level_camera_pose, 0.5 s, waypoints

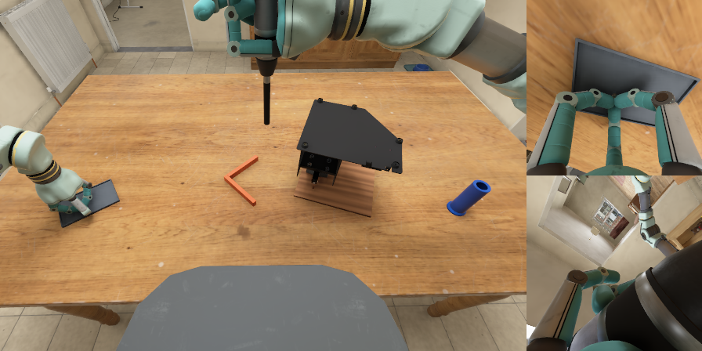R -73 99 319, -100 1 -1, 1 16 -99, 2, tips 0 0 136, -4 -3 82, 14 -16 79. L -502 596 368, 1 100 0, 13 0 99, 1, tips 0 9 131, 7 -4 131, -7 -4 130. Base. Camera 597, 0 77 63, 100 0 0
R482525330400501499501516401002t500500500i500500500m500500500 L375649342501600500513500599001t500500500i500500500m500500500 B500500500

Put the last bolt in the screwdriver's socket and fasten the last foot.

R481525330400501499501516401003i512521440m466518439 L374649342500600500513500599000t500499500i497502498m502501500
